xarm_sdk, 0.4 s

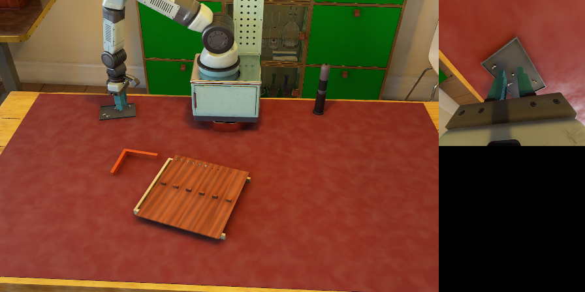R -26 -437 37, 0 -1 -100, 98 -20 0, 26. Camera 1525 58 1129, -77 -4 -64, -5 100 -1
arm.set_servo_cartesian([-26.1, -437.2, 37.0, 179.8, 0.4, 78.6])
arm.set_gripper_position(237)

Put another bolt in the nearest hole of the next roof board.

arm.set_servo_cartesian([-26.2, -437.7, 36.1, 179.8, 0.4, 78.6])
arm.set_gripper_position(92)
